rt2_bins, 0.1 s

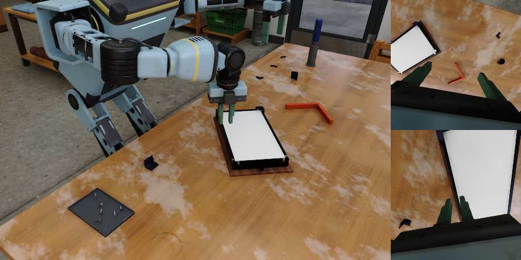R 540 -68 90, 0 0 -100, 74 68 0, 20. L 525 250 277, 0 -1 -100, 0 100 -1, 110. Base. Camera 1005 -856 645, -50 67 -55, 80 59 0

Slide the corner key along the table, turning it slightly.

0 128 128 122 127 129 128 209 128 128 128 128 128 128 0 128 128 128
